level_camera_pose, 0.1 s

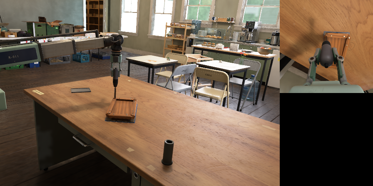R -140 369 1515, 0 100 0, 100 0 5, 34. Base. Camera 578, 2 31 95, 100 -6 0
R465592629500600500600500505034 B500500500

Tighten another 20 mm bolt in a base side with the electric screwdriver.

R465592629500600500600500505024
